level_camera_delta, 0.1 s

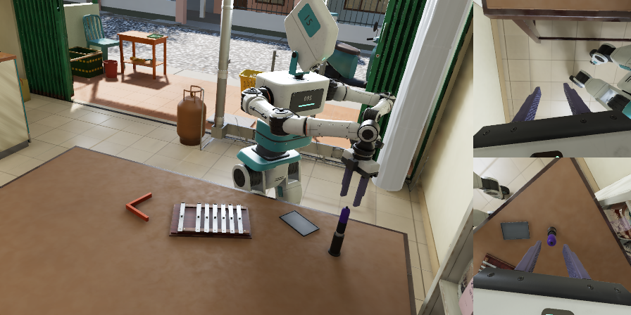R 468 689 1084, 0 100 0, 44 0 -90, 56. L 657 795 1537, 1 100 0, -99 1 17, 60. Base. Camera 1703, 4 46 89, 100 -9 0

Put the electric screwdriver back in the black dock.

R500490500500500500500 L500500500500500500501 B500500500
